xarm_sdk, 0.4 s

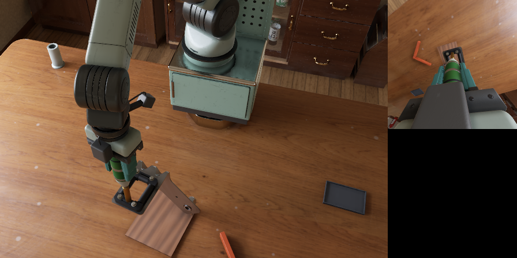R 514 -91 326, 1 0 -100, -27 -96 0, 38. Camera 923 170 1002, -62 -16 -77, -26 96 1
arm.set_servo_cartesian([514.2, -91.1, 325.8, -179.8, -0.6, -15.6])
arm.set_gripper_position(340)

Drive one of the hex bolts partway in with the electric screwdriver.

arm.set_servo_cartesian([514.1, -91.2, 332.1, -179.8, -0.6, -15.6])
arm.set_gripper_position(249)
